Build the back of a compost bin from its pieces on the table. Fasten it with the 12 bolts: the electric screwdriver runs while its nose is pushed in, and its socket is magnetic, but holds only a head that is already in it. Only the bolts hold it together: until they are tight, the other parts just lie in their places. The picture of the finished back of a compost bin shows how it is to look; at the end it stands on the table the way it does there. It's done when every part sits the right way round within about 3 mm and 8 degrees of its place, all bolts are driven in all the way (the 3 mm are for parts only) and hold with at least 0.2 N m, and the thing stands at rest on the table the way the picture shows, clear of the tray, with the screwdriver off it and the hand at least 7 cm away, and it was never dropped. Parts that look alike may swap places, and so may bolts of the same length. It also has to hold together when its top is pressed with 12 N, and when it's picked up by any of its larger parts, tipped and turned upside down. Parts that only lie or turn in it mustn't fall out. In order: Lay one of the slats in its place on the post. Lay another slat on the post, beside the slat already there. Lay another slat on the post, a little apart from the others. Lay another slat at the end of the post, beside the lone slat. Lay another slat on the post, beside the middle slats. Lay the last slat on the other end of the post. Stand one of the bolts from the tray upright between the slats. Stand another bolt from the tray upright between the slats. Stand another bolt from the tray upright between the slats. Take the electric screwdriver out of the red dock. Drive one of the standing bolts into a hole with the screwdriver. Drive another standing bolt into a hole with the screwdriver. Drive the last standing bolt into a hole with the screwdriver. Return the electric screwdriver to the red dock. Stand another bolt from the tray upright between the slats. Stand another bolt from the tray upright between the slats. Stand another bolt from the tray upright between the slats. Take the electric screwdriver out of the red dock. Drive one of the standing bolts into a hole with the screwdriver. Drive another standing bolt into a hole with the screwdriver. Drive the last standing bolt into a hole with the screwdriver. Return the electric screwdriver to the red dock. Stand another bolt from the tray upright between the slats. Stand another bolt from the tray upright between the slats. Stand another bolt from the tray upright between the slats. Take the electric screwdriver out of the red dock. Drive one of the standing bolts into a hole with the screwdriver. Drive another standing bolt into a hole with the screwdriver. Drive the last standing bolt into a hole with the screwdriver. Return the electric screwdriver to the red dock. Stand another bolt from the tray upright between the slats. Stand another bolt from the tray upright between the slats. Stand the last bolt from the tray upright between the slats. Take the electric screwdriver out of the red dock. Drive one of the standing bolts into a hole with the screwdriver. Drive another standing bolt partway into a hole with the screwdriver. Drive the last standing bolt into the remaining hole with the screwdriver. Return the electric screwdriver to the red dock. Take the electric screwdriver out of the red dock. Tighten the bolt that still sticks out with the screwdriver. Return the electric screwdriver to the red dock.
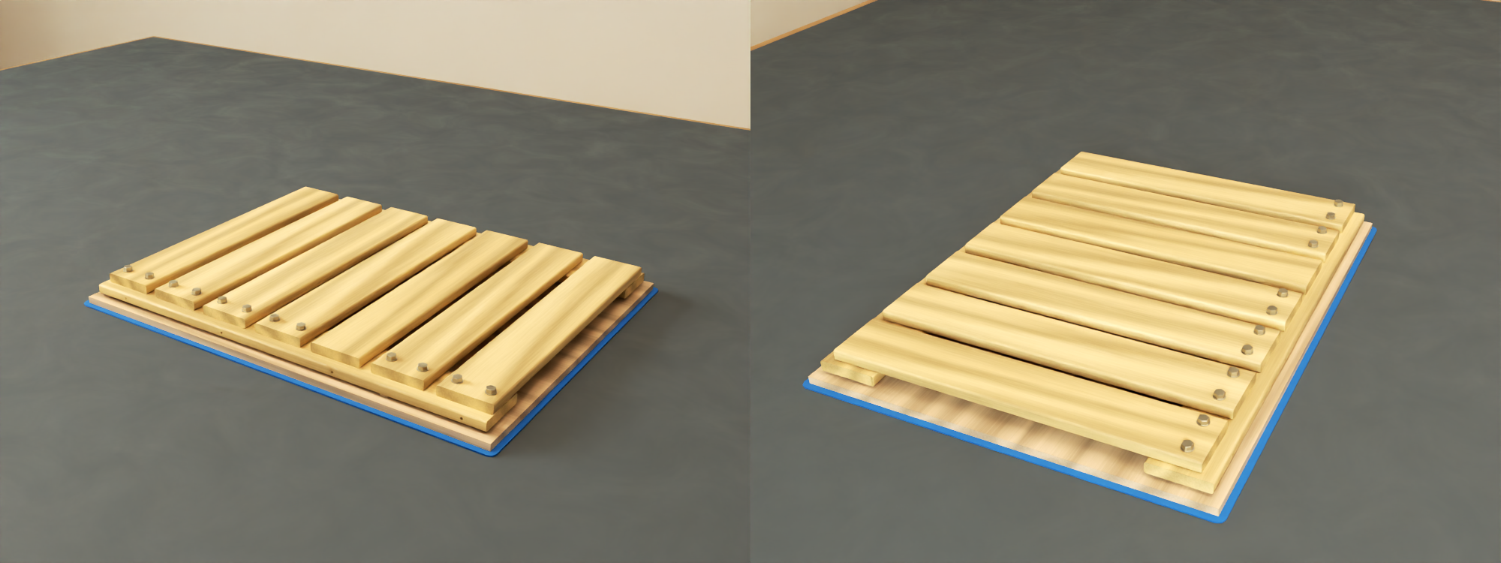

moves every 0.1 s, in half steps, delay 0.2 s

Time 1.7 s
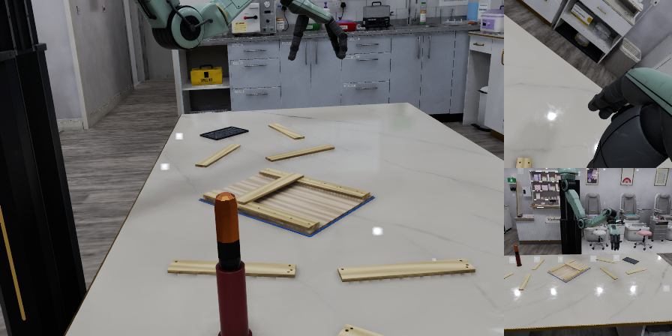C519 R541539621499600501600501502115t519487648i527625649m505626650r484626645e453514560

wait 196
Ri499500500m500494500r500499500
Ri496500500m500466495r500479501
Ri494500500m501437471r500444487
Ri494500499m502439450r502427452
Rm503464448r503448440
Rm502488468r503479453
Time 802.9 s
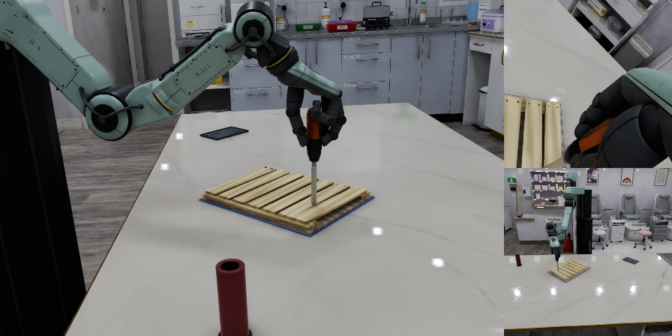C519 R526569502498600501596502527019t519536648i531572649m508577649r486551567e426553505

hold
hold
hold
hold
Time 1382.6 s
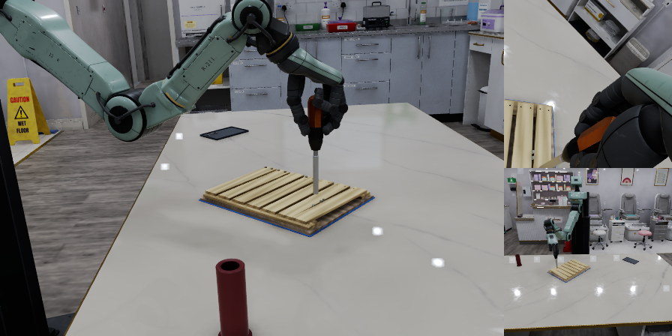C519 R526562499499600501596500528019t520537648i531574649m508576650r486552567e434554510

R498500501t506538484
R494510509497500500500
R491518514494500499500
R492520513496500498500
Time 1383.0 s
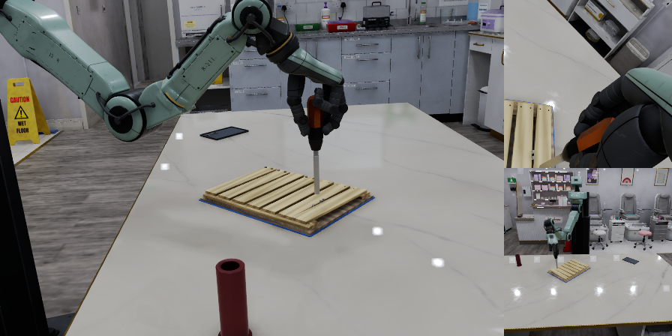C519 R526563499499600501596500528019t520536648i532573649m509576650r486552567e433555511

R494518509497500500500
R498512504
R498506501
R500502500t507538484
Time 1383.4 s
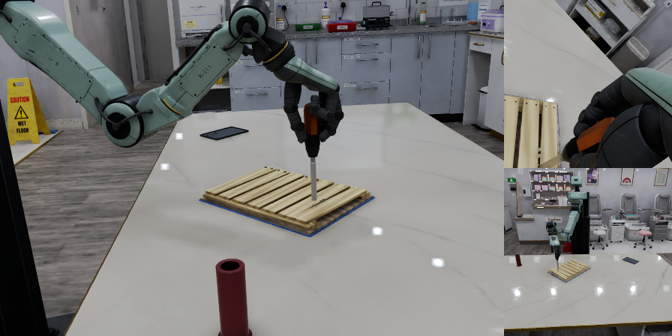C519 R525567502500600498596501528019t520536648i533573649m509576650r486552567e431559513

R500500500
hold
hold
hold
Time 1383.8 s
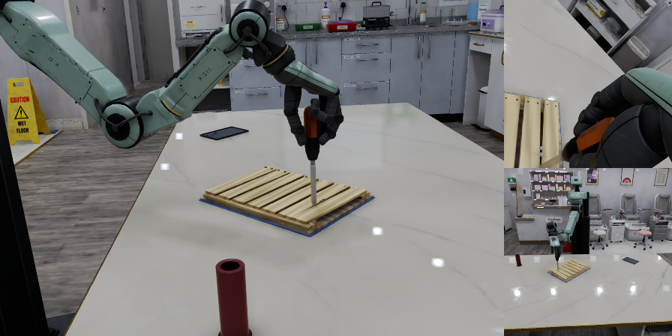C519 R525568502500600498596501528019t521536649i533573649m509575650r486552567e431559513

hold
hold
hold
Rt505539483
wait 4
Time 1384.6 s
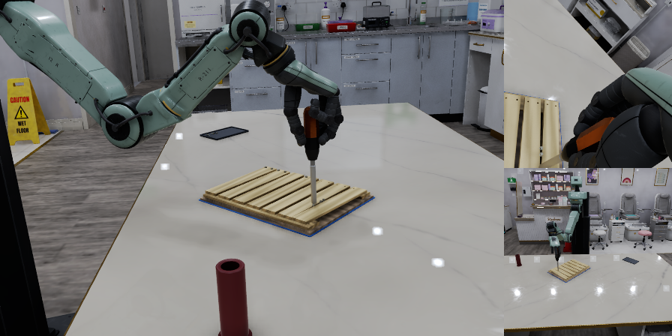C519 R525568502500600498596501528019t521536649i533573649m509575650r486552567e431559513

hold
Rt504538484
hold
hold
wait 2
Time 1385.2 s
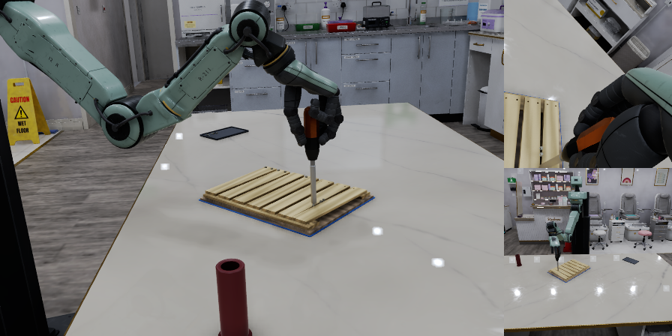C519 R525568502500600498596501528019t520536649i533573649m509575650r486552567e431559513

hold
Rt506538484
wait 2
Ri494478491
hold
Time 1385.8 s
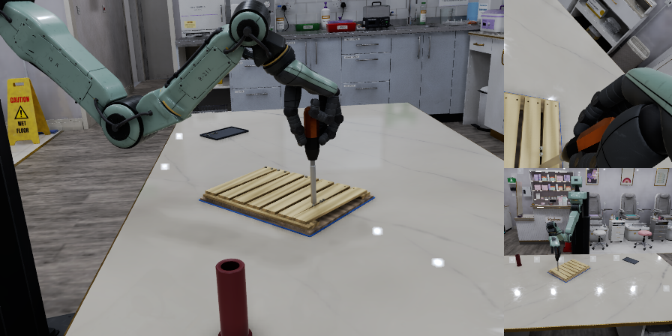C519 R525568502500600498596501528019t521536649i533573649m509575650r486552567e431559513

hold
Ri497478491m499481490
Rt501539483m499482491
hold
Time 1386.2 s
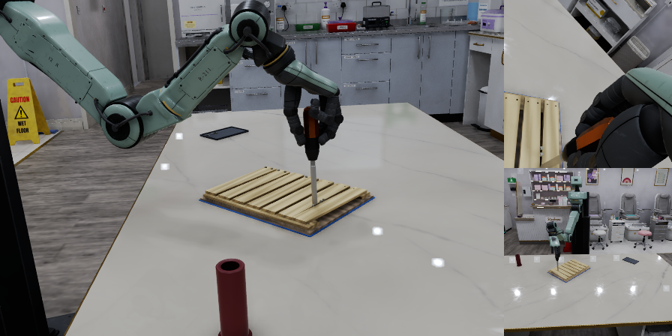C519 R525568502500600498596501528020t524535649i529574650m509574649r486552567e431559513

Rm498483491
hold
Rm498482491
Rm498481491
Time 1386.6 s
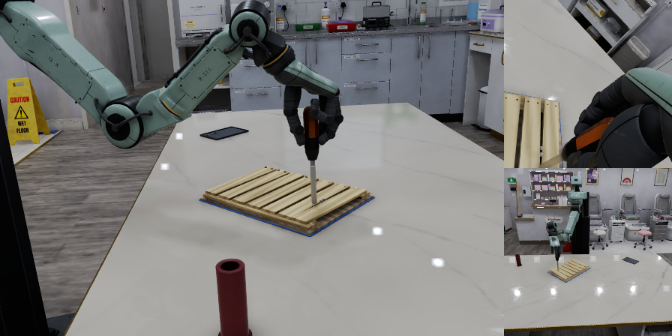C519 R525568502500600498596501528020t522536649i532574649m509575649r486552567e431559513

Rt503538484
Rm499480490
hold
hold
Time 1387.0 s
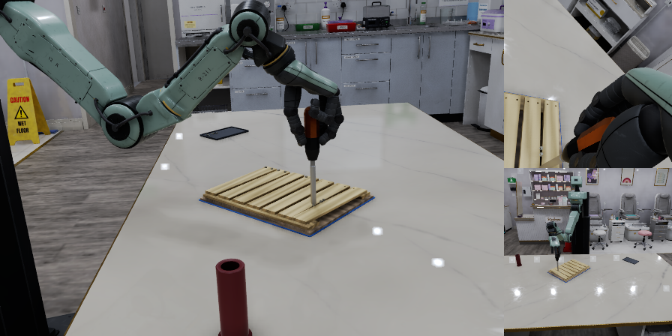C519 R525568502500600498596501528019t520536648i532573649m508576649r486552567e431559513

Rm498480491
hold
hold
Rt505538484m498480490
hold
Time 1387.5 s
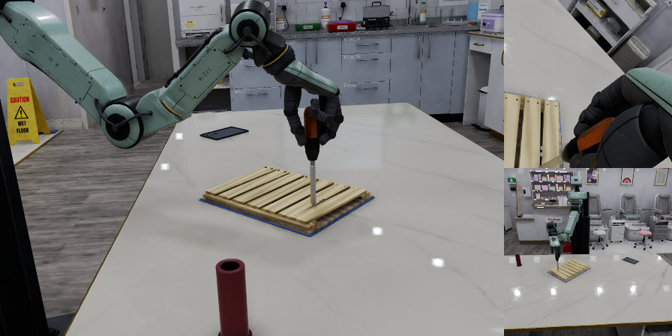C519 R525568502500600498596501528019t520536648i532573649m509576650r486552567e431559513

Rm499479490
hold
hold
Rm498480491
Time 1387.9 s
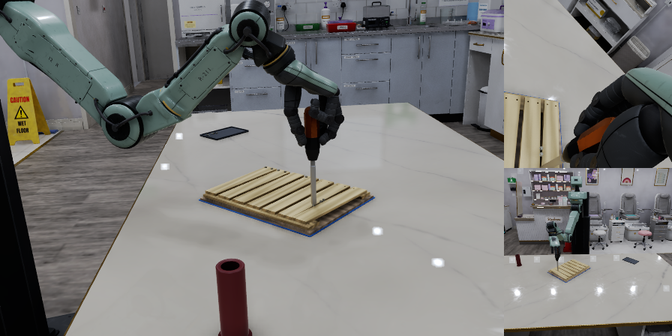C519 R525568502500600498596501528019t520536648i532573649m509576649r486552567e431559513

hold
hold
hold
hold
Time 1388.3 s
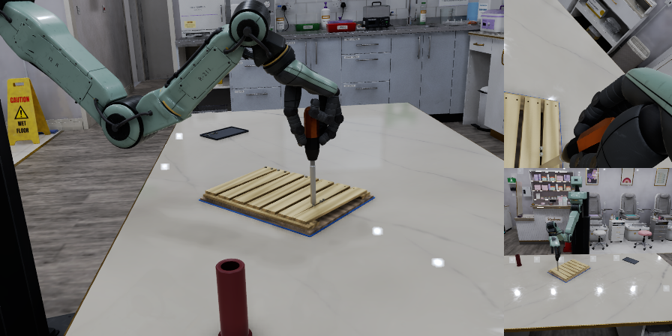C519 R525568502500600498596501528019t520536648i532573649m509576650r486552567e431559513

hold
hold
hold
Ri495479491
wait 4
Ri496479492
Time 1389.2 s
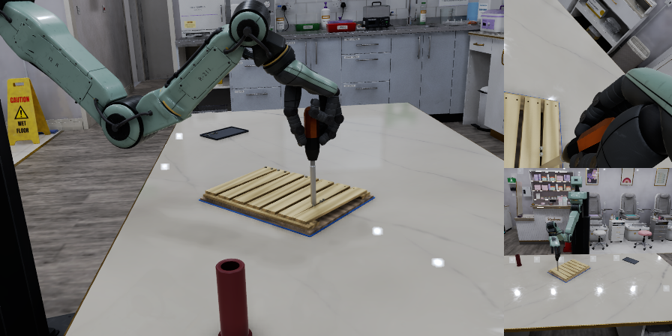C519 R525568502500600498596501528020t520536649i531574649m509576649r486552567e431559513

hold
hold
hold
hold
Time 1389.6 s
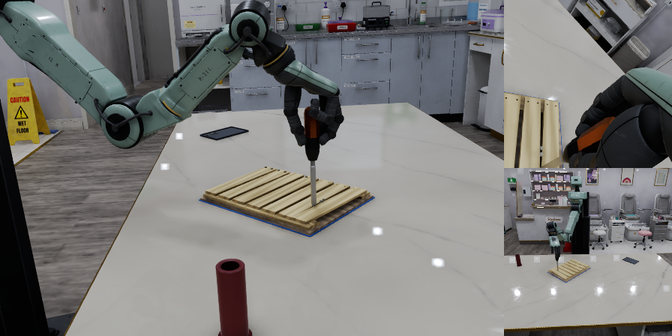C519 R525568502500600498596501528020t521536649i529574650m509575649r486552567e431559513

hold
hold
Rt502539484
hold
hold
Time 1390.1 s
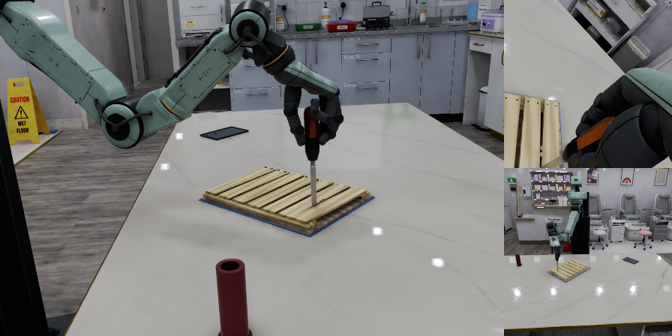C519 R525568502500600498596501528020t522536649i529574650m508575649r486552567e431559513

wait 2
Rt501539483
hold
Ri498479492
hold
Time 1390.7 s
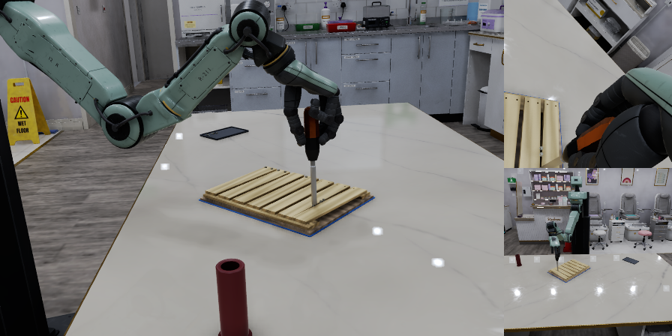C519 R525568502500600498596501528020t521536649i529574650m508575649r486552567e431559513

hold
hold
hold
Rt504538484
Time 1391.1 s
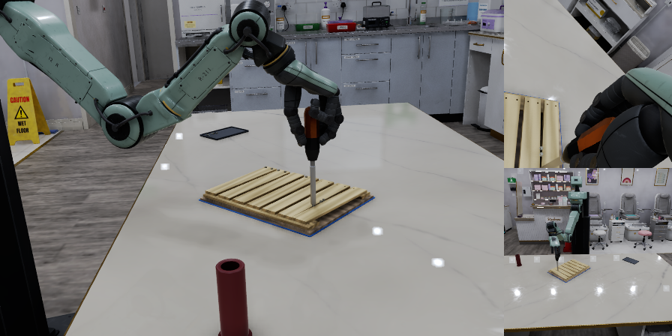C519 R525568502500600498596501528020t519536648i530574650m509576650r486552567e431559513

hold
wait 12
Rt505538484
hold
hold
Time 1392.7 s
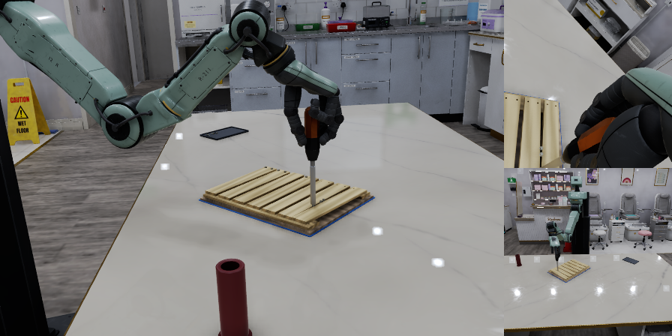C519 R525568502500600498596501528020t519536648i530573650m509576650r486552567e431559513

hold
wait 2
R501498502
R502498503
R501498504
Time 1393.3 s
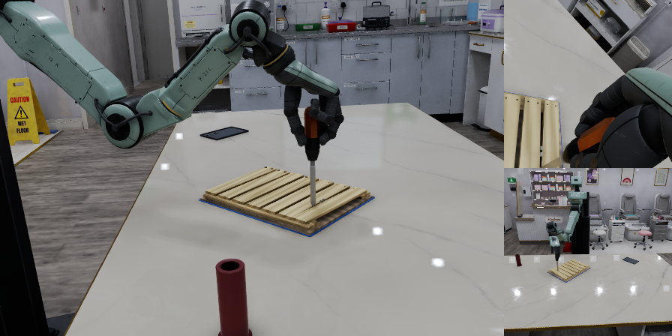C519 R525568502500600498596501528020t519536648i530573650m509576650r486552567e431559513

hold
hold
hold
hold
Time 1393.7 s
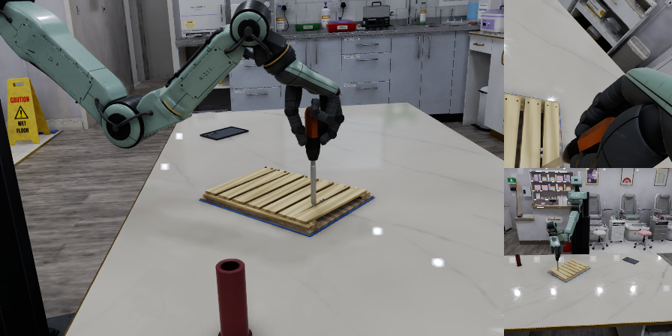C519 R525568502500600498596501528020t519536648i530573650m509576650r486552567e431559514

hold
R501496502
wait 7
Rt505538484
hold
hold
hold
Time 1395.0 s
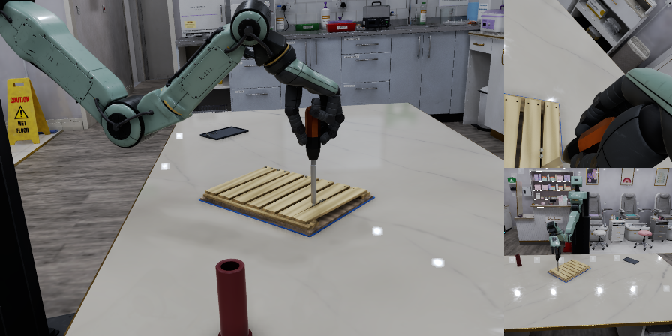C519 R525568502500600498596501528020t519536649i530573650m509576650r486552567e431559514

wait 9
R498500501
R498506501e500512500
R500510500
hold
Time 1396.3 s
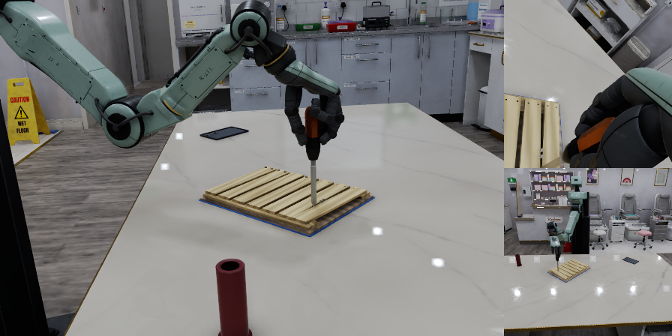C519 R525569502500600498596501528020t520536649i530573650m509576650r486552567e431560514

R499504498500500500500
hold
hold
hold
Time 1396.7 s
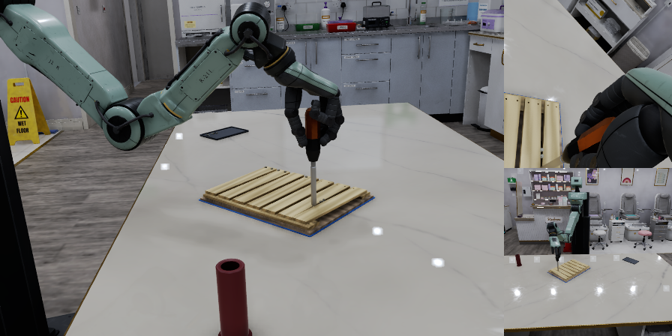C519 R525569502500600498596500528020t520536649i530573650m509576650r486552567e431560514

hold
hold
hold
R500506500
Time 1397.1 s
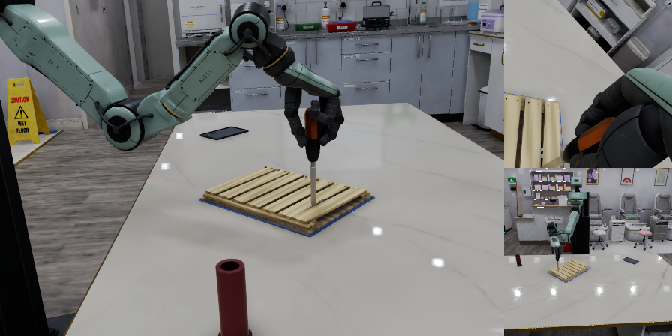C519 R525569502500600498596500528020t520536649i530573650m509576650r486552567e431560514

hold
R500508500
hold
R500508500
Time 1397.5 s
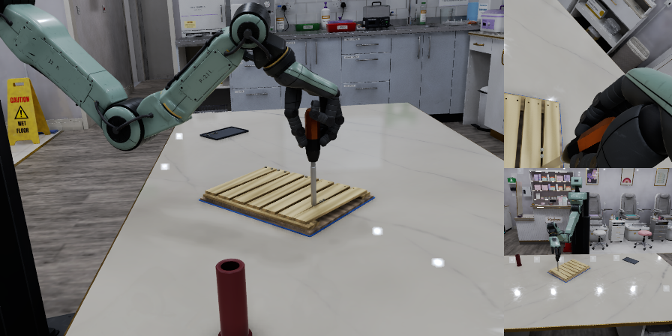C519 R525569502500600498596500528020t520536649i530573650m509576650r486552567e431560514

hold
R500508500
hold
hold
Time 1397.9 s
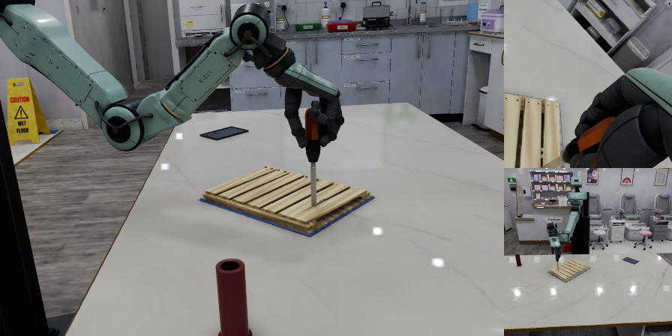C519 R525569502500600498596500528020t519536648i530573650m509576650r486552567e431560514

R500508500
R500510500
hold
hold
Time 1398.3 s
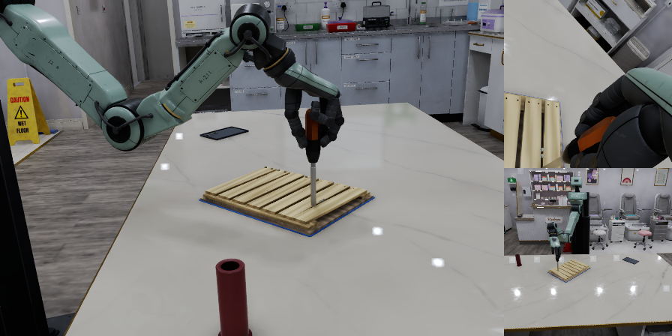C519 R525570502500600498596500528020t519536648i530573650m509576650r486552567e431560514

Rt506538484
Rm498479490
hold
R500502500
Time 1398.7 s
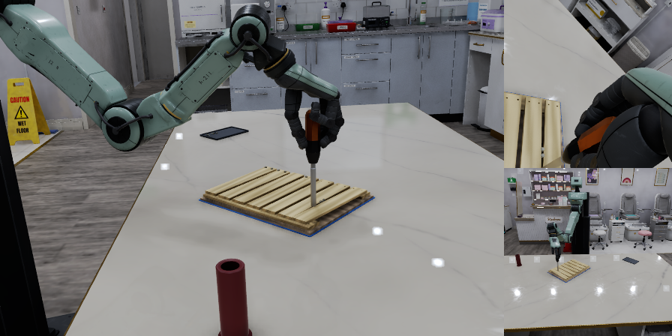C519 R525570502500600498596500528020t519536648i530573650m508576650r486552567e431561514

R501496502
R504494505
R506494508
R506490508
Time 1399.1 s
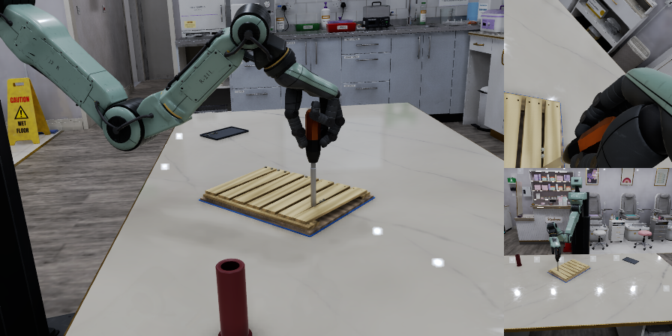C519 R525569503500600498596501528019t520536649i530574650m506575649r486552567e431560514

R503484508
R502476503t504538484
R503472500
R508472497
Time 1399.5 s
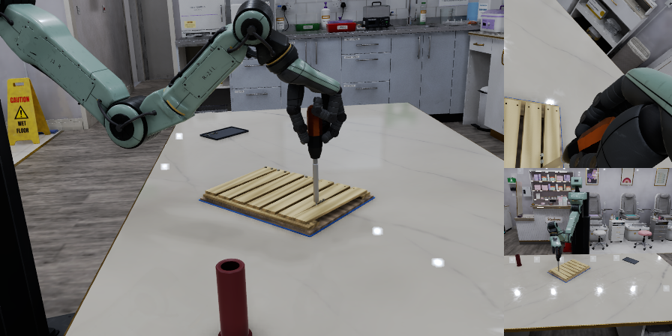C519 R526567504500600498596501528019t520536649i530574650m506575649r486552567e433559514

R514476495
R512484496
hold
Rt503538484
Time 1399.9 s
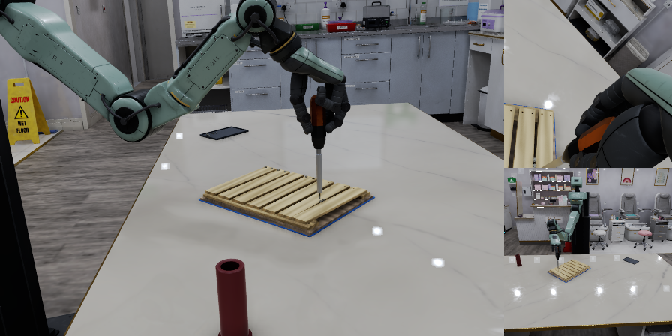C519 R529562503500600498596501528019t520536649i530574650m506575649r486552567e436555513

hold
hold
hold
hold
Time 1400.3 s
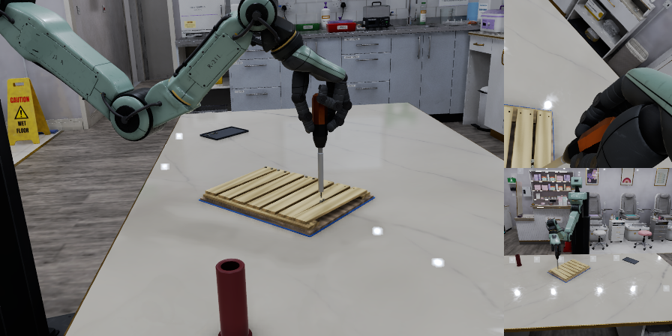C519 R529562504500600498596501528019t519536648i530573650m506575649r486552567e436555513

hold
hold
hold
hold
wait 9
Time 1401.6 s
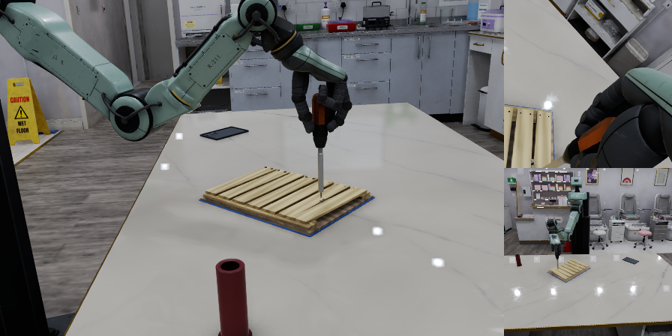C519 R529562503500600498596501528019t519536648i530573650m506575649r486552567e436555513

hold
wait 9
Rt503538484
hold
Rt504538484
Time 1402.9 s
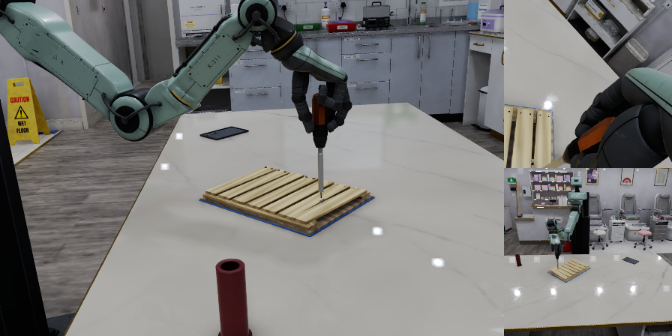C519 R529562503500600498596501528019t519536648i530573650m506576649r486552567e436555513

R501498512
R505500529
R508500550
R509500568502500499500t506538484
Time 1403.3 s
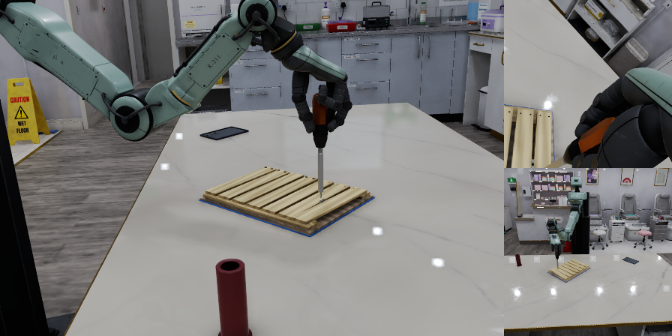C519 R529562505500600498596501528019t517536648i530573650m506576650r486552567e436555515

R512498579
R515498582
R516498581501500502500i497480491
R515498582503500500500
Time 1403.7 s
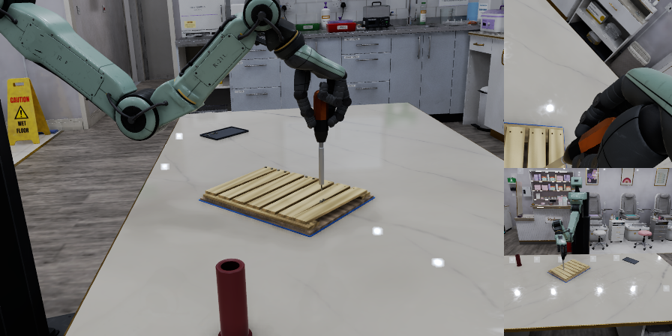C519 R532562521500600499596500528019t517536648i530573650m506576650r486552567e437556524

R512496569
R506498551t507538484i497480492
R503498528
hold
